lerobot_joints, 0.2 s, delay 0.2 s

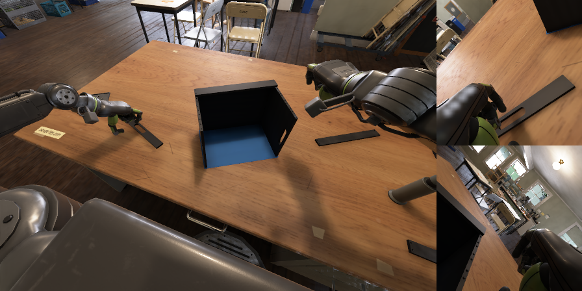R joints 79 42 -66 122 -142 71 -134, 529 -80 228, 48 4 -87, 77 46 45, 29, tips 16 16 107, 16 77 107, 6 44 74, -10 40 66, -21 39 60. L joints 89 103 -101 106 101 -44 -24, 370 485 43, 0 1 -100, -94 35 1, 29, tips 16 -17 107, 16 -77 107, 6 -44 74, -10 -40 66, -21 -39 60. Torso joints 303. Base. Camera 89 27 503, 56 20 -80, 35 -94 0
{"right_j1.pos": 78.9, "right_j2.pos": 42.3, "right_j3.pos": -65.8, "right_j4.pos": 121.9, "right_j5.pos": -142.3, "right_j6.pos": 71.4, "right_j7.pos": -134.3, "right_grip.pos": 30, "right_thumb_x.pos": 15.8, "right_thumb_y.pos": 16.5, "right_thumb_z.pos": 106.7, "right_index_x.pos": 16.1, "right_index_y.pos": 77.4, "right_index_z.pos": 107.3, "right_middle_x.pos": 6.0, "right_middle_y.pos": 43.7, "right_middle_z.pos": 74.3, "right_ring_x.pos": -9.7, "right_ring_y.pos": 40.3, "right_ring_z.pos": 66.0, "right_little_x.pos": -21.3, "right_little_y.pos": 38.8, "right_little_z.pos": 59.6, "left_j1.pos": 89.2, "left_j2.pos": 102.6, "left_j3.pos": -100.8, "left_j4.pos": 106.2, "left_j5.pos": 100.7, "left_j6.pos": -44.2, "left_j7.pos": -23.6, "left_grip.pos": 30, "left_thumb_x.pos": 15.7, "left_thumb_y.pos": -16.8, "left_thumb_z.pos": 106.8, "left_index_x.pos": 16.1, "left_index_y.pos": -77.5, "left_index_z.pos": 107.4, "left_middle_x.pos": 6.2, "left_middle_y.pos": -43.6, "left_middle_z.pos": 74.1, "left_ring_x.pos": -10.2, "left_ring_y.pos": -40.0, "left_ring_z.pos": 66.0, "left_little_x.pos": -21.1, "left_little_y.pos": -39.2, "left_little_z.pos": 59.6, "t1.pos": 303.1, "forward.pos": 0.0, "left.pos": 0.0, "turn_left.pos": 0.0}

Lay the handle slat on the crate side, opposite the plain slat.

{"right_j1.pos": 78.9, "right_j2.pos": 42.3, "right_j3.pos": -65.8, "right_j4.pos": 121.9, "right_j5.pos": -142.3, "right_j6.pos": 71.5, "right_j7.pos": -134.2, "right_grip.pos": 30, "right_thumb_x.pos": 15.8, "right_thumb_y.pos": 16.2, "right_thumb_z.pos": 106.6, "right_index_x.pos": 15.8, "right_index_y.pos": 77.4, "right_index_z.pos": 107.6, "right_middle_x.pos": 6.1, "right_middle_y.pos": 43.7, "right_middle_z.pos": 74.4, "right_ring_x.pos": -9.7, "right_ring_y.pos": 40.5, "right_ring_z.pos": 65.7, "right_little_x.pos": -21.1, "right_little_y.pos": 38.9, "right_little_z.pos": 59.3, "left_j1.pos": 87.1, "left_j2.pos": 95.6, "left_j3.pos": -103.7, "left_j4.pos": 99.6, "left_j5.pos": 103.1, "left_j6.pos": -39.0, "left_j7.pos": -26.2, "left_grip.pos": 30, "left_thumb_x.pos": 15.6, "left_thumb_y.pos": -16.7, "left_thumb_z.pos": 106.8, "left_index_x.pos": 15.6, "left_index_y.pos": -77.6, "left_index_z.pos": 107.3, "left_middle_x.pos": 6.3, "left_middle_y.pos": -43.4, "left_middle_z.pos": 73.7, "left_ring_x.pos": -10.0, "left_ring_y.pos": -39.9, "left_ring_z.pos": 65.8, "left_little_x.pos": -21.0, "left_little_y.pos": -39.2, "left_little_z.pos": 59.7, "t1.pos": 303.1, "forward.pos": 0.1, "left.pos": -0.2, "turn_left.pos": 0.0}
